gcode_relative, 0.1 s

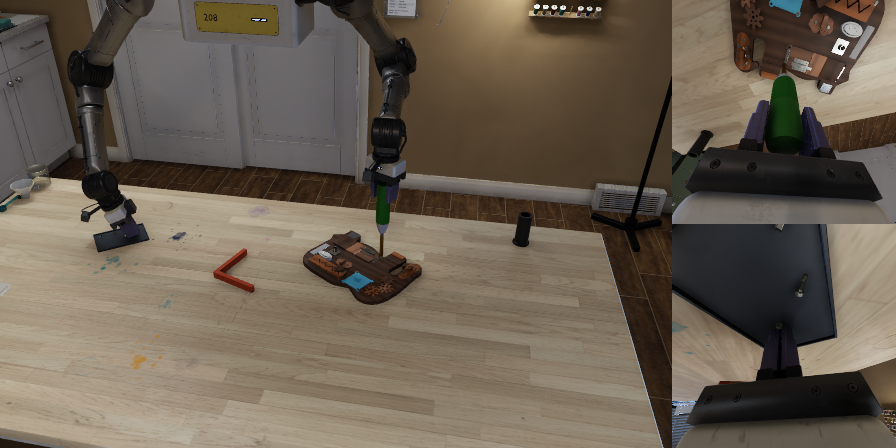R 140 -369 782, -14 31 -94, -92 -39 0, 2. L 110 376 979, 1 0 -100, -46 -89 0, 37. Base. Camera 1520 552 1780, -83 -18 -53, -21 98 0

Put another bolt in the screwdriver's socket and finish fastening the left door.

T1 G91 G1 X0.0 Y0.4 Z8.0 A0.0 B0.5 C-0.5 S0.2
T2 G91 G1 X-0.8 Y-1.0 Z0.0 A0.0 B0.0 C0.0 S0.0
